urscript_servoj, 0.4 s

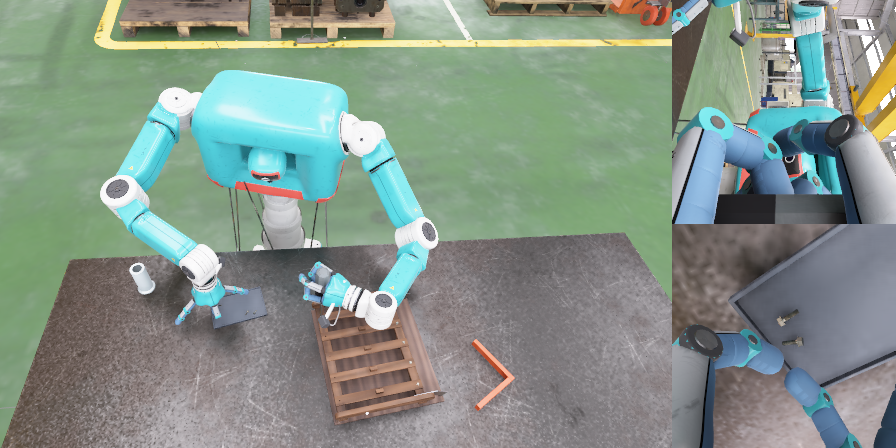R joints 77 24 -71 77 77 -87 26, 500 -53 25, 1 0 -100, 76 65 0, 7, tips 0 -10 111, 96 0 109, 0 10 111, -96 0 109. L joints 38 44 -21 81 -39 85 -32, 457 185 196, -25 -97 1, 70 -17 69, 0, tips 0 0 114, 6 0 77, 0 -11 77, -8 0 77. Torso joints 363. Base. Camera 1047 340 1105, -65 -8 -76, -18 98 4
servoj([1.3473, 0.4195, -1.2344, 1.3391, 1.3390, -1.5117, 0.4482]) # right
rq_move(241) # right
set_thumb([0.000, -0.010, 0.111]) # right
set_index([0.096, 0.000, 0.109]) # right
set_middle([0.000, 0.010, 0.111]) # right
set_ring([-0.096, 0.000, 0.109]) # right
servoj([0.6663, 0.7637, -0.3602, 1.4147, -0.6732, 1.4755, -0.5633]) # left
rq_move(255) # left
set_thumb([0.000, 0.000, 0.114]) # left
set_index([0.006, 0.000, 0.077]) # left
set_middle([0.000, -0.011, 0.077]) # left
set_ring([-0.008, 0.000, 0.077]) # left
set_torso([0.363])
set_base([0.000, 0.000, 0.0000])

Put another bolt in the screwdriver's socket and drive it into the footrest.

servoj([1.3470, 0.4201, -1.2344, 1.3404, 1.3389, -1.5115, 0.4488]) # right
set_index([0.096, 0.000, 0.108]) # right
set_ring([-0.096, 0.000, 0.108]) # right
servoj([0.6645, 0.7637, -0.3639, 1.4139, -0.6792, 1.4759, -0.5677]) # left
rq_move(253) # left
set_thumb([0.001, 0.000, 0.114]) # left
set_index([0.020, -0.001, 0.015]) # left
set_middle([0.003, -0.023, 0.017]) # left
set_ring([-0.022, -0.003, 0.017]) # left
set_base([0.000, 0.000, 0.0001])
